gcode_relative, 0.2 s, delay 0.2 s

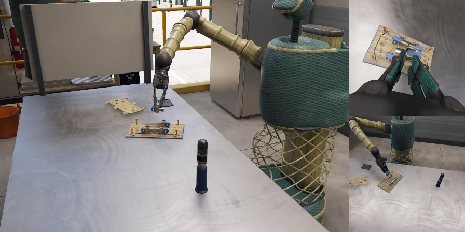R 816 -56 129, 30 46 -83, 92 -38 12, 17. Base. Camera 1289 1496 750, -31 -86 -39, -94 34 -1

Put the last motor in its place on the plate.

G91 G1 X9.3 Y-5.3 Z-19.1 A0.4 B0.7 C-0.4 S0.3
